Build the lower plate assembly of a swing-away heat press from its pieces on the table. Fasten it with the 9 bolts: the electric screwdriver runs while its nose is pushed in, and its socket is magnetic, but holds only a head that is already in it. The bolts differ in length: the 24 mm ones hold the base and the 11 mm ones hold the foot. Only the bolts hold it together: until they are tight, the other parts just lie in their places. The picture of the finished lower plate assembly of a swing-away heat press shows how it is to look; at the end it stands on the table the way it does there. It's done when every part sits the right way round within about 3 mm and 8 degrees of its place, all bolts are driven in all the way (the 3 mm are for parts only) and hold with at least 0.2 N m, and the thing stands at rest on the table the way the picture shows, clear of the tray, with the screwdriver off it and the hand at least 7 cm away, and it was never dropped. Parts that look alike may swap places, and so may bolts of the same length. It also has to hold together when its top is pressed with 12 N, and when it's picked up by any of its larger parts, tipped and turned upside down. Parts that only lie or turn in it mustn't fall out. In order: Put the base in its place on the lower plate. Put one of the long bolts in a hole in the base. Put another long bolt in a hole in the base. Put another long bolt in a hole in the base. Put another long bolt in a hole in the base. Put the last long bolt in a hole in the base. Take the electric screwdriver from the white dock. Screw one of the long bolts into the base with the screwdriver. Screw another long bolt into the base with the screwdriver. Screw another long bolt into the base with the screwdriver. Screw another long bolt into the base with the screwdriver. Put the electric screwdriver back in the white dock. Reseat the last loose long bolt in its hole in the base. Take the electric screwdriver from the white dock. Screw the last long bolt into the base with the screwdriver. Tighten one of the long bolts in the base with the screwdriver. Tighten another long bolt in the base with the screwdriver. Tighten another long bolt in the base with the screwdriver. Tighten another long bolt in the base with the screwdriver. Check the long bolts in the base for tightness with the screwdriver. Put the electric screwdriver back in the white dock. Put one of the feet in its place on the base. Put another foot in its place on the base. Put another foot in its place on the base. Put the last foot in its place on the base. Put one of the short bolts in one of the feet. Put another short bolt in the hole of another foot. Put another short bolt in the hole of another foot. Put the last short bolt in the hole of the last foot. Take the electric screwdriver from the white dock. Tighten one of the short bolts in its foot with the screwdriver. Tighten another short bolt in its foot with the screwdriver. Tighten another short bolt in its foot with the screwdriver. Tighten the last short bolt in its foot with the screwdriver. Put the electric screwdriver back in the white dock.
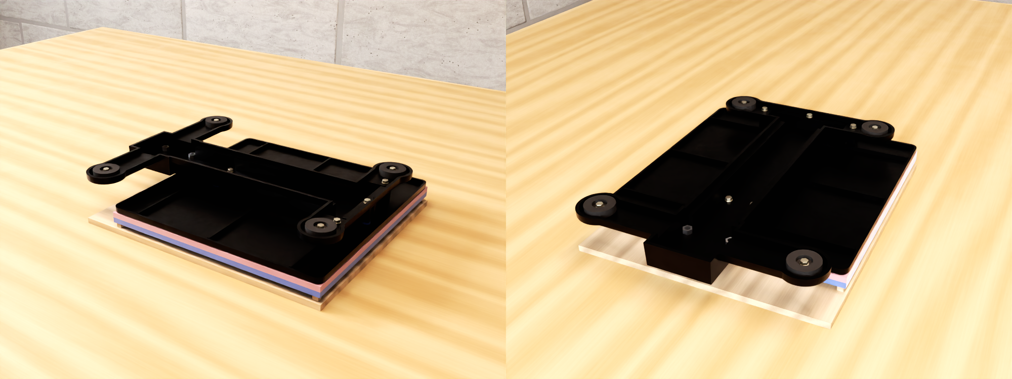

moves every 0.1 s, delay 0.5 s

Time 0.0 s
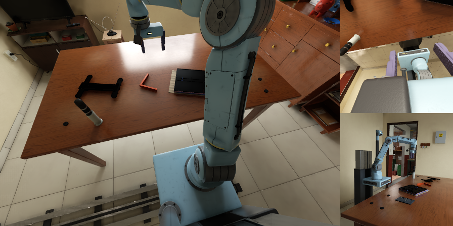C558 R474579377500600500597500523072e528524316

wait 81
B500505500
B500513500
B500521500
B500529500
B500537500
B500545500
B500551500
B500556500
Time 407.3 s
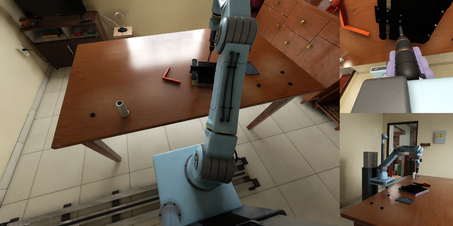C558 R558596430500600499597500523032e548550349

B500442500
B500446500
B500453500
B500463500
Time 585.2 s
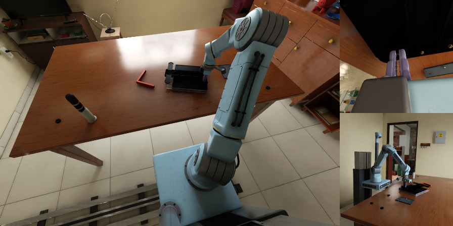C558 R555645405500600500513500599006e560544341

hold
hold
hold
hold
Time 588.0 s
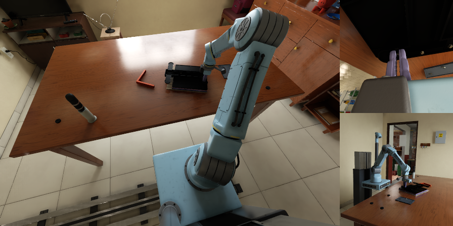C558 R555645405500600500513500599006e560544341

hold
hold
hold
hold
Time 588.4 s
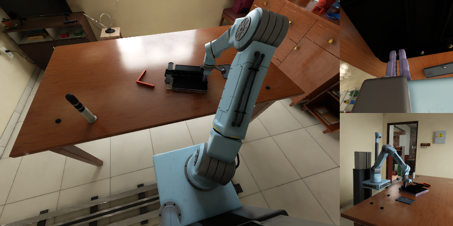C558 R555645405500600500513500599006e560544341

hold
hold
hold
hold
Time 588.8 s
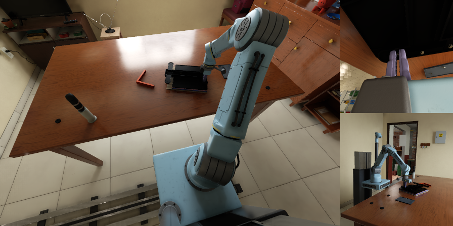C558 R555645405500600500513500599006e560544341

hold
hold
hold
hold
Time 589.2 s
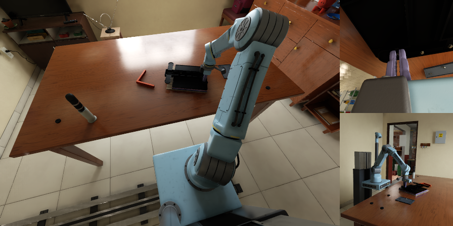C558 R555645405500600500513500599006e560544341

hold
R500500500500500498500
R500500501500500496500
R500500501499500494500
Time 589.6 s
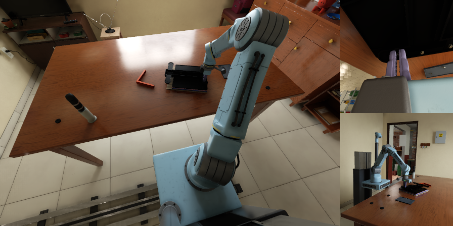C558 R555645405500600500513500599006e560544341

R500499501499500494500
R500499500500500493500
R500499500500500493500
R500499500499500493500
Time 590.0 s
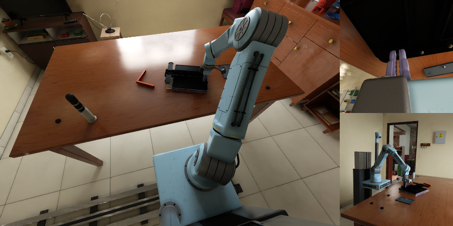C558 R555645405503600499513500599006e558544341

R500499500499500493500
R500500501499499493500
R500500501500499493500
R500500501500500494500
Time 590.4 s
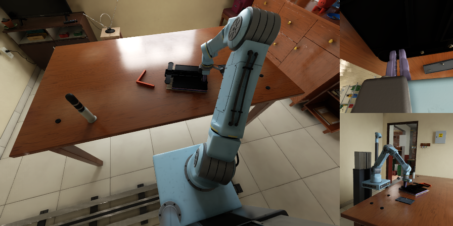C558 R555645405512599498513500599006e554543342

R500500501499500494500
R500500500499500494500
R500500500500500493500
R500500500499500493500
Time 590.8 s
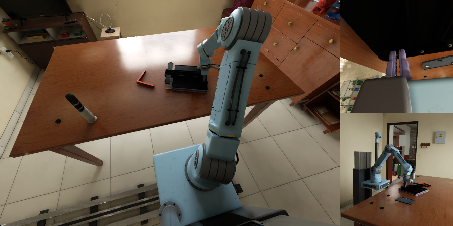C558 R555645405521598497513500599005e549543343

R500500500499500493500
hold
hold
hold
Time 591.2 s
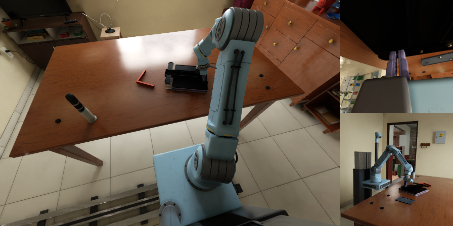C558 R555645405529596496513500599005e545543344

hold
hold
hold
hold
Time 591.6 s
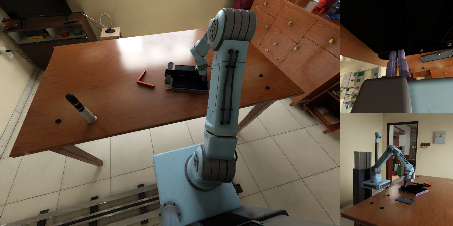C558 R555645405533594496513500599004e542544345

hold
hold
hold
hold
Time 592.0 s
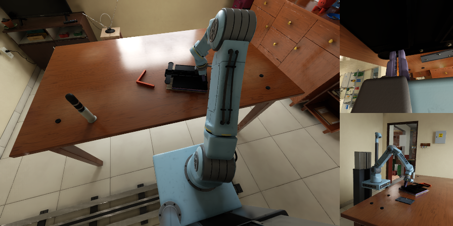C558 R555645405533594496513500599004e542544345

hold
hold
hold
hold
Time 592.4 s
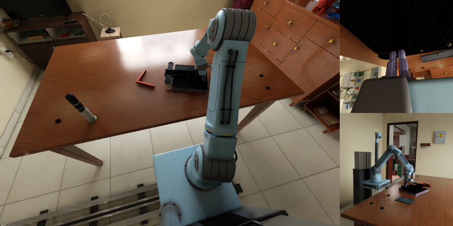C558 R555645405533594496513500599004e542544345

hold
hold
hold
hold
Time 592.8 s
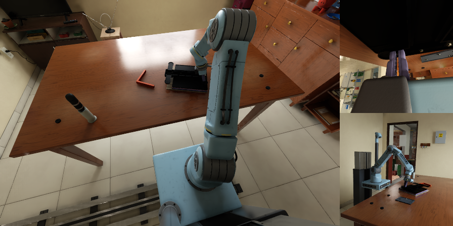C558 R555645405533594496513500599004e542544345

hold
hold
hold
hold
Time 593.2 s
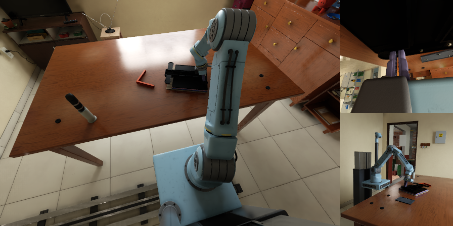C558 R555645405533594496513500599004e542544345

hold
hold
hold
hold
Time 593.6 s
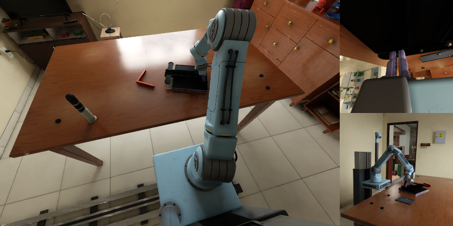C558 R555645405533594496513500599004e542544345

hold
hold
hold
hold
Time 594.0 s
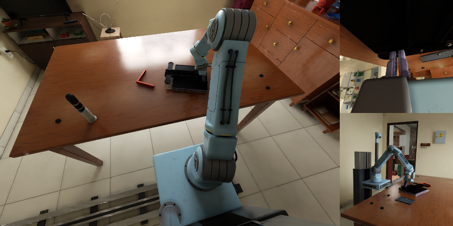C558 R555645405533594496513500599004e542544345

hold
hold
hold
hold
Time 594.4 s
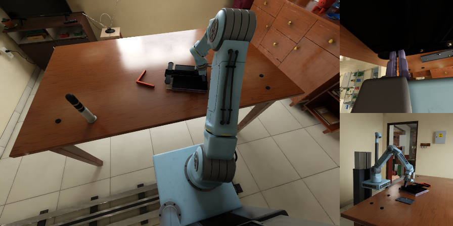C558 R555645405533594496513500599004e542544345

hold
hold
hold
hold
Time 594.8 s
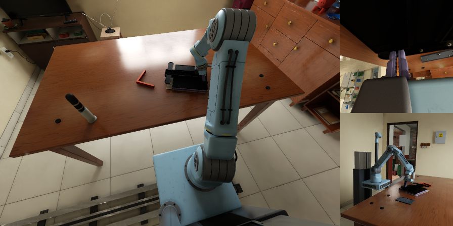C558 R555645405533594496513500599004e542544345

hold
hold
hold
hold
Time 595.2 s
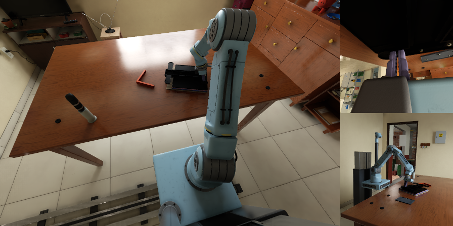C558 R555645405533594496513500599004e542544345

hold
hold
hold
hold
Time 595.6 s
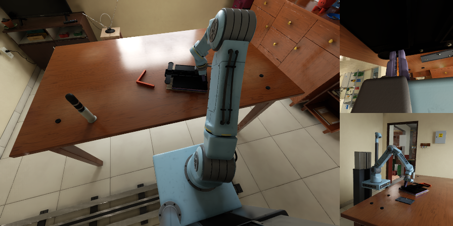C558 R555645405533594496513500599004e542544345

hold
hold
hold
hold
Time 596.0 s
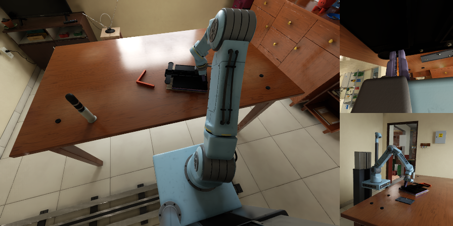C558 R555645405533594496513500599004e542544345

hold
hold
hold
hold
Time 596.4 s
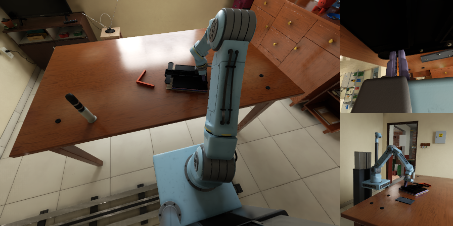C558 R555645405533594496513500599004e542544345

hold
hold
R500500500500500501500
R500500500500500504500
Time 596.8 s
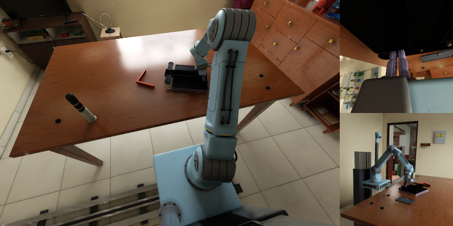C558 R555645405533594496513500599004e542544345

R500501500500500504500
hold
hold
hold
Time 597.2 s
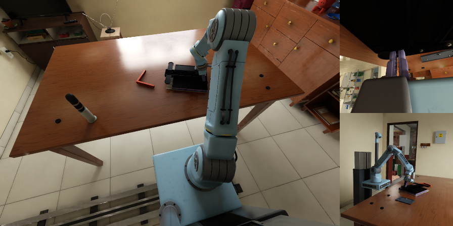C558 R555645405532595496513500599004e542544345

hold
hold
hold
hold
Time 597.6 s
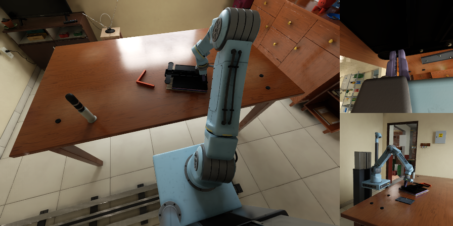C558 R555645405529595496513500599004e544544344

hold
hold
hold
hold
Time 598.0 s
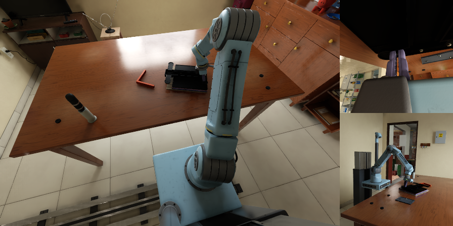C558 R555645405529596496513500599004e544544344

hold
hold
R500501500500500500508
hold
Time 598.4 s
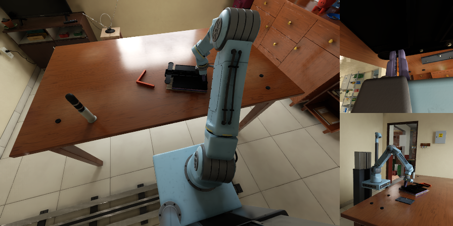C558 R555645405529596496513500599004e544544344

R500501500500500500514
R500500501500500500506
hold
hold
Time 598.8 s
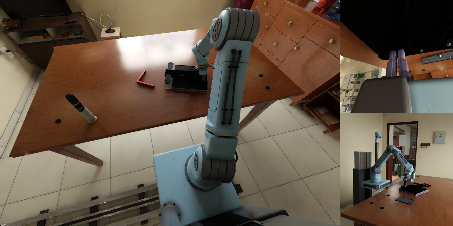C558 R555645405529596496513500599005e544544344

R500501500
hold
hold
hold
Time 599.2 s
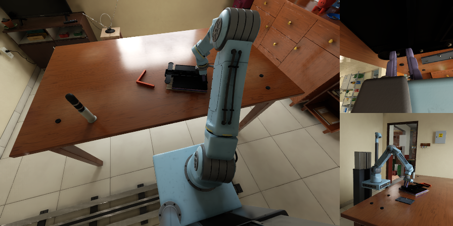C558 R555645405529596496513501599012e544544344

hold
hold
hold
hold
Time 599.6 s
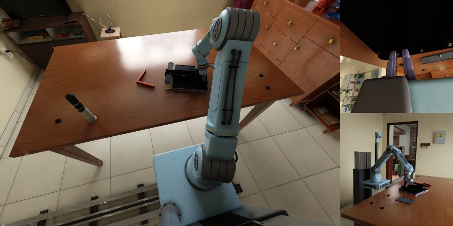C558 R555645405529596496513500599012e544544344

hold
hold
R500500500
R500496500
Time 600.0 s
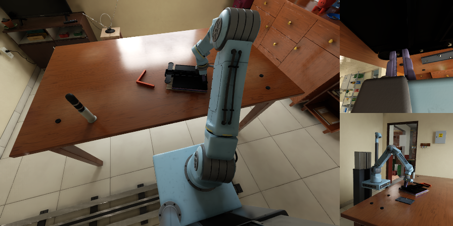C557 R555645405529596496513500599012e544544344

R500490499500501500500
R500483498501507501500
R500481499501515501500
R502488499500524501500
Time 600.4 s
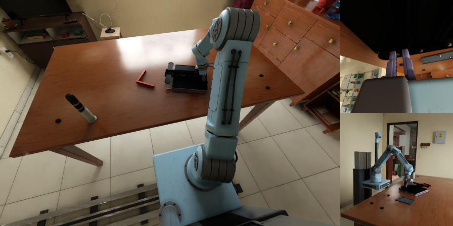C558 R555645405529596496513500599012e544544344

R502496499500531501500
R502500498500534502500
R501500498501534502533
R502500499501534501500
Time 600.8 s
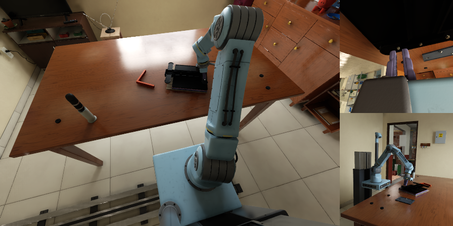C557 R555639405528596494524500597012e544541342

R501500499501534501500
R501501499501534501500
R501500499502534501500
R501500500502534500500
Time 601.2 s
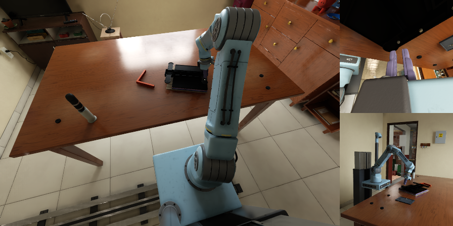C558 R556637404518597482571500570020e544543344

R502500500501534500500
R501501501501534501500
R502500501502534500500
R502500500502534499500
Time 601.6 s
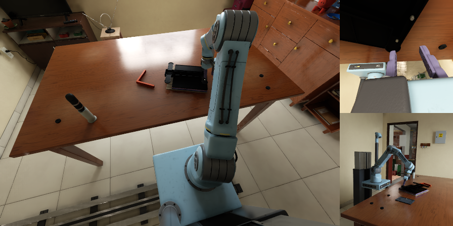C558 R556638403507597478595500532045e544545345

R501500500502534499500
R502500501502534500500
R502500501502533500500
R502501501501534499500
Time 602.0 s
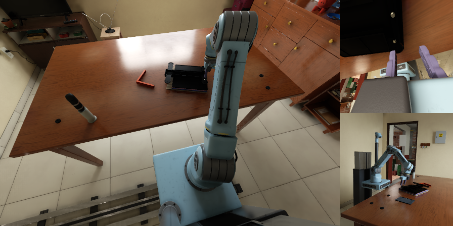C558 R557638403496598479598500481045e545545346

R501501501501534498500
R502500501501534498500
R503499501501534499500
R503500501500534499500
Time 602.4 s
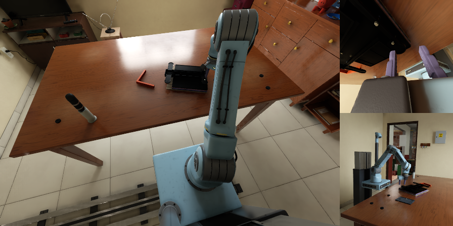C558 R558638403487598487572501431045e544544344

R503501501500534498500
R503500501500534498500
R503500500500534498500
R503500501500534498500
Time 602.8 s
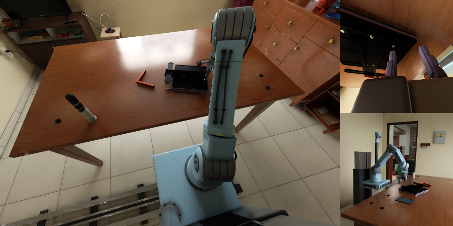C558 R559638404485599496528500404045e541543343

R503500501500534499500
R503500500498533500500
R503500499496534501500
R503501500494533504500
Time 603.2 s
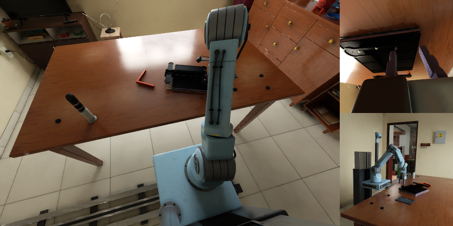C558 R560638404487599503477500403045e535542343

R504500499493532507500
R505500499490531510500
R503500498489529514500
R503500499488526518500
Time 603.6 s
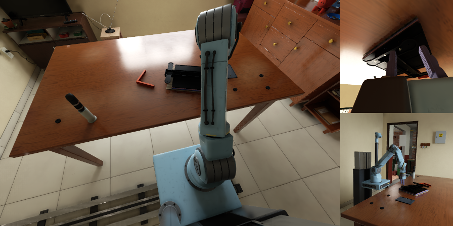C558 R561638404489599505437497422045e530543344

R503499499489524521500
R503499500491522524500
R503499500494521525500
R503503501497519523500
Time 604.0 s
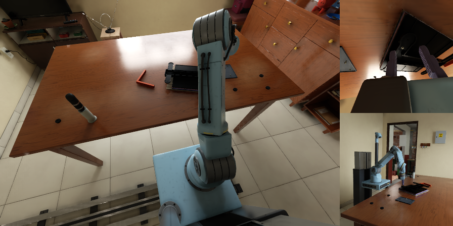C558 R562638404472596498410473465045e532548348

R502510501499517520500
R501513501500510513500
R501512500
R500508500
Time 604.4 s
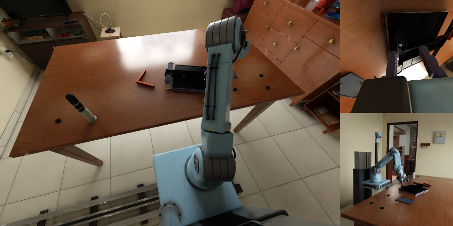C558 R564637404441580502419441499045e545553352

R500504500
hold
hold
hold
